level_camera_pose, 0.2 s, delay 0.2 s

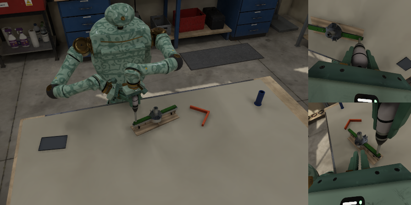R -150 970 1124, 83 56 0, 0 0 -100, 9. L -105 938 1050, 0 100 0, -86 0 -50, 36. Base. Camera 1159, 0 66 75, 100 0 0
R462742531583556500500500400009 L474734512500600500414500450036 B500500500

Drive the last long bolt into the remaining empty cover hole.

L474736512500600500414500450026
